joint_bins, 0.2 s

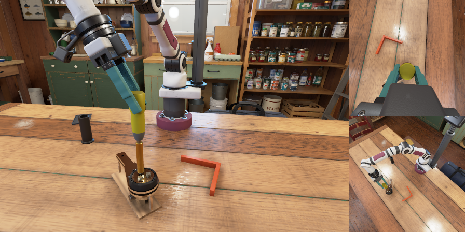R joints 15 42 57 -8 108 -143, 484 -20 262, 0 46 -89, 100 1 1, 34. Camera 861 99 395, -92 -10 -38, -12 99 1

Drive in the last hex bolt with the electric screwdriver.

128 128 128 128 128 128 77
